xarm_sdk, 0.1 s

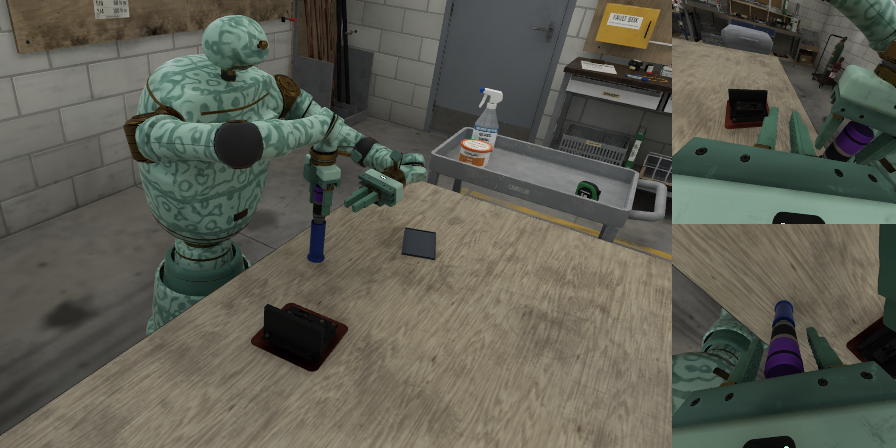R 421 8 167, 0 0 -100, 86 -51 0, 62. L 529 -14 214, -26 -94 -22, -96 26 0, 17. Base. Camera 1030 -970 784, -43 75 -50, 84 53 9
right.set_servo_cartesian([421.4, 7.9, 166.7, -180.0, 0.0, 59.6])
right.set_gripper_position(478)
left.set_servo_cartesian([528.9, -13.8, 214.3, -179.1, -77.5, -106.1])
left.set_gripper_position(134)
base.move(0.0, 0.0, 0.0)

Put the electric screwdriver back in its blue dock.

right.set_servo_cartesian([421.9, 8.5, 184.4, -180.0, 0.0, 59.6])
left.set_servo_cartesian([528.8, -13.8, 214.4, -179.0, -77.5, -106.3])
base.move(-0.1, 0.0, 0.0)
